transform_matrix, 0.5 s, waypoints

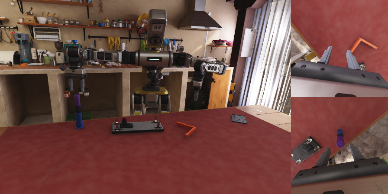R 471 -478 1005, 0 0 -100, -27 -96 0, 60. L 379 261 933, 0 0 -100, 90 -43 0, 46. Base. Camera 1499 -140 1274, -96 6 -29, 5 100 3
right matrix: 0.963 -0.268 0.003 0.471 -0.268 -0.963 0.000 -0.478 0.003 -0.001 -1.000 1.005; gripper: 0.060
left matrix: 0.428 0.904 -0.005 0.379 0.904 -0.428 0.000 0.261 -0.002 -0.004 -1.000 0.933; gripper: 0.046
base: 0.000 0.000 0.000

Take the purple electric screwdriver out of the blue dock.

right matrix: 0.963 -0.268 0.002 0.470 -0.268 -0.963 0.001 -0.482 0.002 -0.001 -1.000 0.910
